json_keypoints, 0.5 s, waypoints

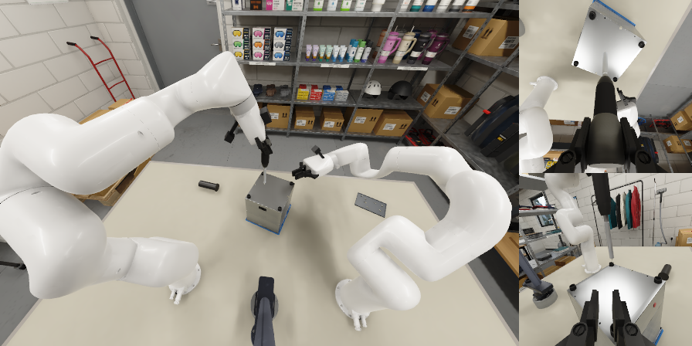R 450 -104 1017, -49 87 -9, 87 47 -16, 16. L 389 41 1205, 6 -42 -91, 99 14 0, 34. Camera -81 9 1568, 68 8 -73, 11 -99 0
{"right": {"points": [508.4, -208.1, 1027.4, 434.2, -112.4, 1019.6, 465.4, -95.4, 1013.8]}, "left": {"points": [381.7, 91.1, 1313.6, 415.5, 44.4, 1205.0, 362.3, 37.0, 1204.9]}}

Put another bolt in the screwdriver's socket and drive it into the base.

{"right": {"points": [531.2, -289.9, 1042.0, 468.3, -191.5, 1011.0, 487.3, -190.5, 989.2]}, "left": {"points": [372.4, 150.4, 1285.2, 399.1, 102.9, 1176.4, 359.8, 97.4, 1176.4]}}
